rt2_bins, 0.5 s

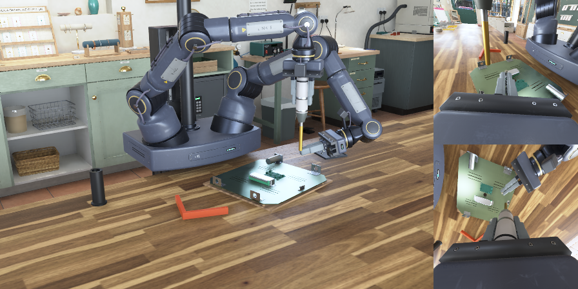R 487 113 294, 0 0 -100, 81 58 0, 35. L 459 153 120, -37 -90 -23, -92 38 0, 2. Base. Camera 1546 -836 614, -81 50 -31, 53 85 -2

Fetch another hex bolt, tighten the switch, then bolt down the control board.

0 105 149 136 128 128 128 255 128 128 128 128 128 128 254 128 128 128
